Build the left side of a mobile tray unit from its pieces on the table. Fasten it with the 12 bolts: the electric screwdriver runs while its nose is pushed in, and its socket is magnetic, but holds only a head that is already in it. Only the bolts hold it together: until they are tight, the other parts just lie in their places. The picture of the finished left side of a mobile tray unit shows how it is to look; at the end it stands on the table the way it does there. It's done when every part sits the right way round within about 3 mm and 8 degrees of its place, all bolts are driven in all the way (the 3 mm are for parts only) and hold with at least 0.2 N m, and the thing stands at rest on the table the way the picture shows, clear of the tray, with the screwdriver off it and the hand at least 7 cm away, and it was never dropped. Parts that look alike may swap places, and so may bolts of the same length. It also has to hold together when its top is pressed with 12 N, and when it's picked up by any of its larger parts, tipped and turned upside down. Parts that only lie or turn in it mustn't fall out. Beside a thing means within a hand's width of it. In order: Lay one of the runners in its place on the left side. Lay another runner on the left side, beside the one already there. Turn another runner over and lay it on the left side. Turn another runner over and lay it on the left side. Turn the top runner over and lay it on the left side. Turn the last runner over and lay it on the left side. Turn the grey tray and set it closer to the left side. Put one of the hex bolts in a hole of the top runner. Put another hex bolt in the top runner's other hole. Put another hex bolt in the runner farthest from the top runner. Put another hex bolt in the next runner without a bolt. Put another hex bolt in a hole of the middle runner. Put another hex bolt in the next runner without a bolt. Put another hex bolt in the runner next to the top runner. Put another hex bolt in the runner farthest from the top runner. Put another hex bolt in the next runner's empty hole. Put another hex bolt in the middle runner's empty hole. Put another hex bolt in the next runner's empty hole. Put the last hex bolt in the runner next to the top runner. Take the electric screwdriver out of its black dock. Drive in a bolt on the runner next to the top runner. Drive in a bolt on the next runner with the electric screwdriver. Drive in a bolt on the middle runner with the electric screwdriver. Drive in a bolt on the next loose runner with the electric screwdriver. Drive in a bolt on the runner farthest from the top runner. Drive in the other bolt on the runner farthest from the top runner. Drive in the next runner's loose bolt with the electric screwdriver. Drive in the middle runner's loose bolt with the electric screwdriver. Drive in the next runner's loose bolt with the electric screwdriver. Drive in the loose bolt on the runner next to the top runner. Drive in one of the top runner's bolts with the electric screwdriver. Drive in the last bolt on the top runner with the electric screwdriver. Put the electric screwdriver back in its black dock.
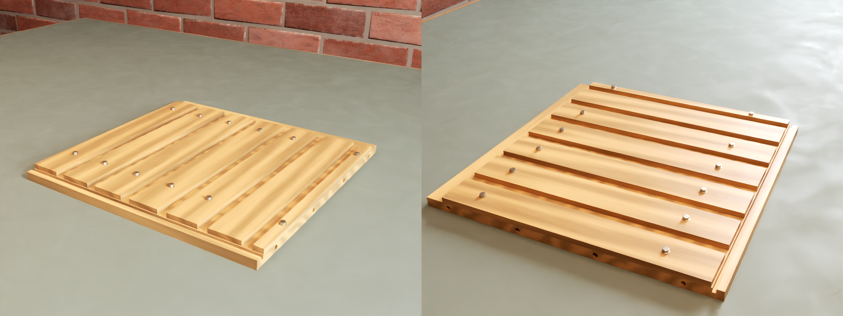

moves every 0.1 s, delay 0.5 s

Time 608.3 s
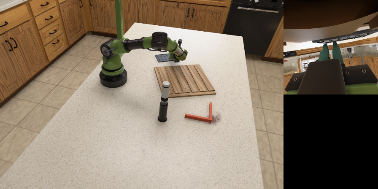C540 R555684568492553584400500491014e521608471

hold
hold
hold
hold
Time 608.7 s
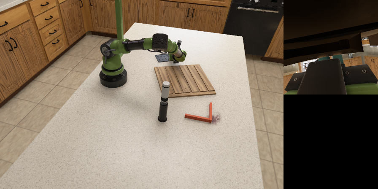C540 R555686569492553584400500491014e521609471

hold
hold
hold
hold
hold
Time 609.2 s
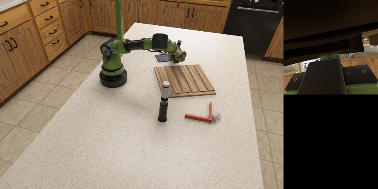C540 R555686569492553584400500491006e521609471

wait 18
R500497500
R500492499
R499487495498500500500e493489497
R497485490496500499500
R495483480492500499500
R492483471488499499500
R489486461483499499500
R487490453480499499500
R486492448478499498500
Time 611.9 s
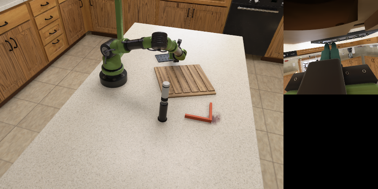C540 R554682567492555583400500491006e518604470

R484494446477499498500
R483497445476499498500
R484498445476499498500
R484500446476499498500
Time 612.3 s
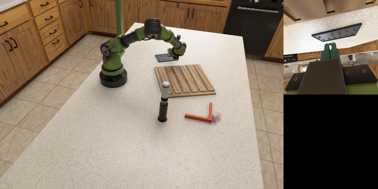C540 R551676554493570571400500490006e506584474

R484502446477499498500e476484519
R484503446477499498500
R483503445476499498500
R484504445476499498500
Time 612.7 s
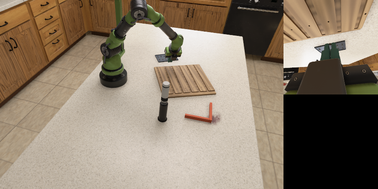C540 R544673531496590544401501489006e491569484

R485506445476499498500
R487509450479499498500
R489511457482499498500
R492513468486499498500
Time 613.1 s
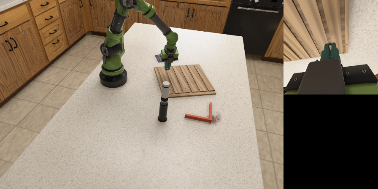C540 R537674508499599512401501488006e481563493

R495513479490499499500
R498511489
R499508496498500500500
R500505499
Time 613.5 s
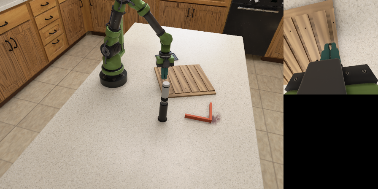C540 R531677486503598480401500487006e479562496

hold
hold
hold
hold
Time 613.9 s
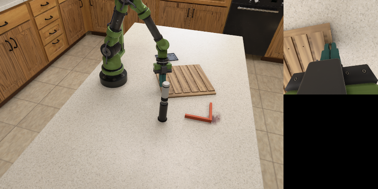C540 R530682478504595469401500487006e483563495

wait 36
R500501500499500500500
R500502500498500500500
R500503501497500500500
R500503500
R500503500
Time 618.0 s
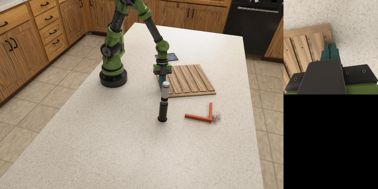C540 R530683478504595468401500487006e484564495

R500503500
R500503500
hold
hold
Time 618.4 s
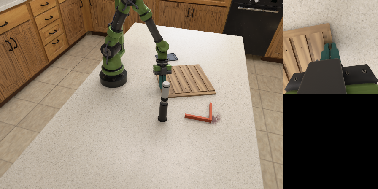C540 R530684478504594465401499486006e485564496

hold
hold
hold
hold
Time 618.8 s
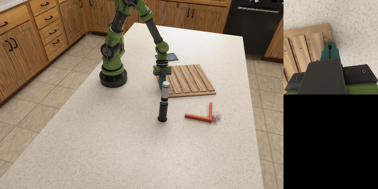C540 R530685478504594465401499487006e486565496

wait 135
R500500500500500500514
R500500500500500500508
hold
hold
hold
hold
hold
hold
R500498500
R500495500
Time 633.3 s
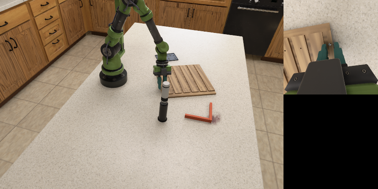C540 R530685478504594465401499487014e486565496

R500491503501500500500
R502488510504499500500
R504486519507499501500
R505485530512499502500
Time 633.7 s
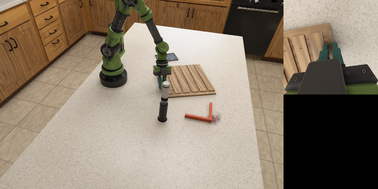C540 R530684478504594465401499487014e486565496

R506487541516498503500
R507490549520497503500e496499494
R508494555522497503500
R508496558523497504500
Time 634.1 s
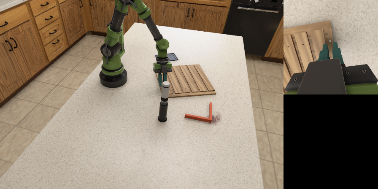C540 R530680482504595470401500486014e481563497

R508497559523497505500
R508498558524497505500
R508500557524498504500
R508501557523498504500e529520476
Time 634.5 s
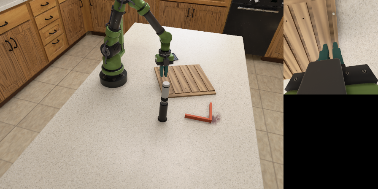C540 R533675502500600497402500482014e479562495

R508501558523497505500
R507503558523497506500
R507505557523498506500
R506506555523498506500
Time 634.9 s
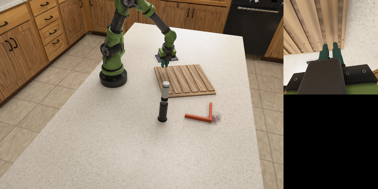C540 R536674526493595530402500478014e487566489

R506507551522498505500
R505510546519498505500
R504512538516499504500
R503514527511499503500e523541495
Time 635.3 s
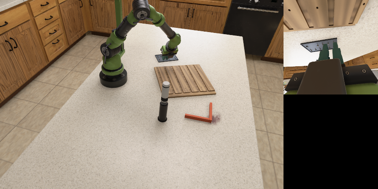C540 R540675554483577562404499473014e503578481

R502513517507499502500
R501510509
R500507503
R499504501
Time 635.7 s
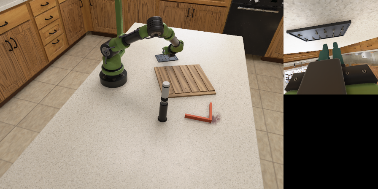C540 R541679570476559577404500471014e518597477

hold
hold
hold
hold
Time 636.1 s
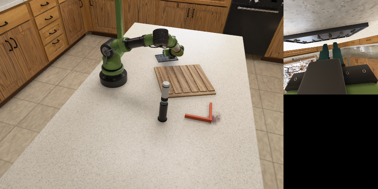C540 R542683575475553581405500470014e522606476

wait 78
R499502502501501500500
R499504503501502500500
R498506503500502500500
R499506502
R499505501
R500502500500501500500
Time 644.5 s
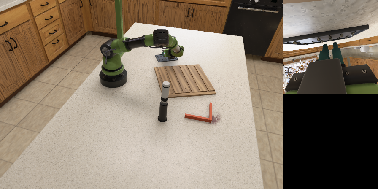C540 R542683575475553581405500470014e522607476

R500501500
hold
hold
R500500500500500500486
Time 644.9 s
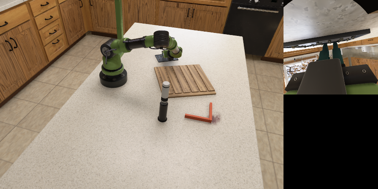C540 R541686576476553581404500472014e523608476

hold
hold
hold
hold
hold
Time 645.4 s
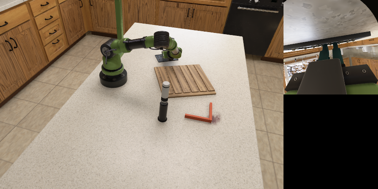C540 R541686576477553582404500473014e523608476

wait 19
R500498500
R500494500
R499490498499500500500
R498486495497500499500
R496484491493500498500
R494484485488500497500
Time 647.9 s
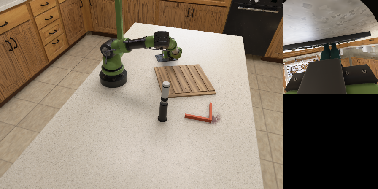C540 R541686576477553582404500473006e523608476

R492487479483500496500
R490491473478500495500
R488495470476500494500
R487498467475500493500
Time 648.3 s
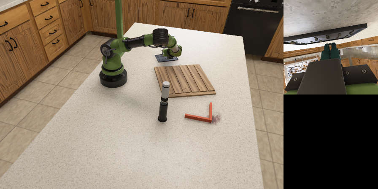C540 R540680574478558579404501473006e519600477

R487499466474500493500
R488499465474500493500
R488500465474500494500
R489501464474500494500
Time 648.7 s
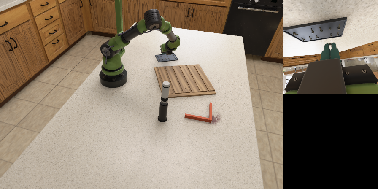C540 R537676565483577562404500473006e506578487

R489502464473500493500
R488504464474500493500
R488505467476500494500
R489507471478500495500
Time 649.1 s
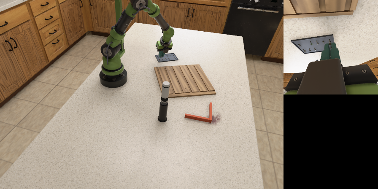C540 R532676550493595530404501474006e490566502

R492509477482500496500
R495510483488500497500
R497510490493500498500
R498509496
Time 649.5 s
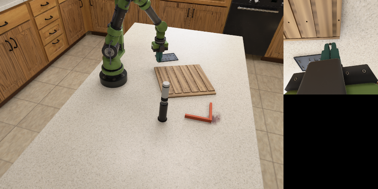C540 R527677535502600493403500474006e481562510

R499506499
hold
hold
hold
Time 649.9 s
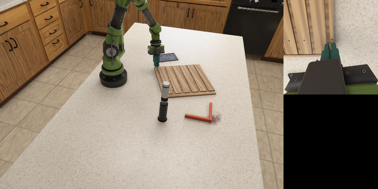C540 R524681526508595470403500474006e484563514

hold
hold
hold
hold
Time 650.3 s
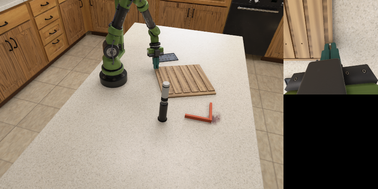C540 R524682526508595469403500474006e485564514

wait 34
R500502500498500499500
R500503499497500498500
R500503500
R499503501
R500503501
R500502500
hold
hold
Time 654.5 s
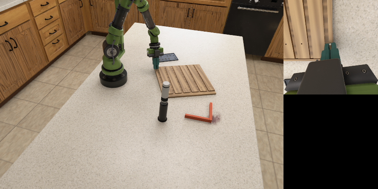C540 R524683525510594467403501474006e486565515

hold
hold
hold
hold
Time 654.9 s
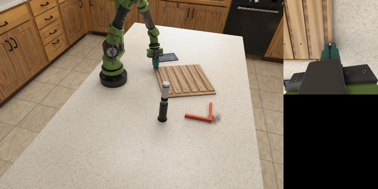C540 R524684526510594467404501474006e487565516

hold
hold
hold
hold
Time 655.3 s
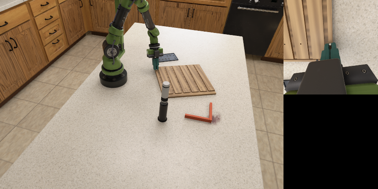C540 R524684526510594467404501474006e487565516

hold
hold
hold
hold
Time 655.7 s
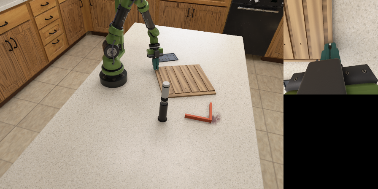C540 R524684526510594467404501474006e487565516

hold
hold
hold
hold
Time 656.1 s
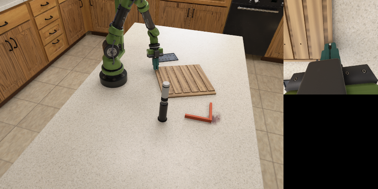C540 R524684526510594467404501474006e487565516

hold
hold
hold
hold
